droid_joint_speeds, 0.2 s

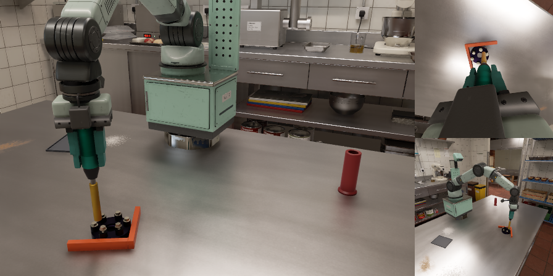R joints -8 56 8 67 -8 58 -17, 602 95 189, -1 0 -100, 56 -83 0, 33. Camera 1084 568 480, -84 -40 -36, -42 91 0

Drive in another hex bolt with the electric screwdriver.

[-0.09, 0.10, 0.00, -0.20, 0.00, 0.10, 0.06, 1.00]
